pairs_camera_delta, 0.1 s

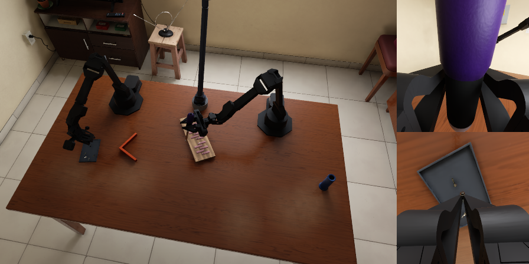R -617 67 1568, 7 57 82, 93 25 -25, 2. L -76 -34 1411, -94 18 -29, -31 -79 53, 29. Camera 1395, -1 -55 -83

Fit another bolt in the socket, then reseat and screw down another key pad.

R: position x=+40 y=+17 z=-11 rotation rx=+1.0 ry=+7.8 rz=+2.6 grip=-2 | L: position x=-29 y=+2 z=-9 rotation rx=-1.6 ry=-4.4 rz=+3.3 grip=-10
